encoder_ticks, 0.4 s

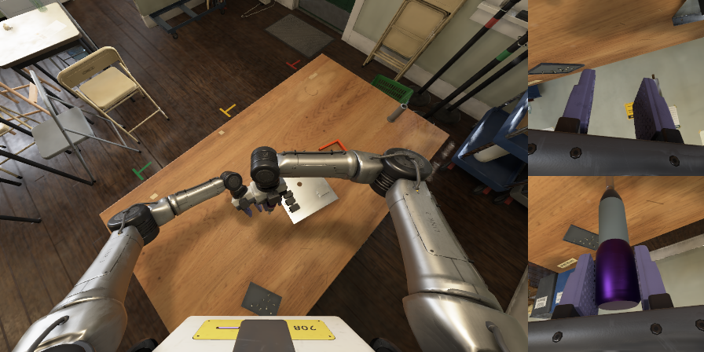R joints 68 19 -89 111 87 -98 70, 345 -23 315, -33 -13 -94, 38 -93 -1, 36. L joints 39 27 -77 83 97 -71 56, 354 41 123, -54 -52 -66, 38 -85 36, 40. Torso joints 520. Base. Head 0 69. Camera 216 0 883, 36 0 -93, 0 -100 0
2817,2265,1037,3306,3036,929,2850,36,2489,2352,1173,2989,3154,1241,2682,40,520,0,0,2048,2049,2830

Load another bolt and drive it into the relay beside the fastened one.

2818,2264,1039,3306,3037,929,2849,0,2434,2287,1282,2763,3447,1098,2737,40,520,0,0,2048,2050,2830
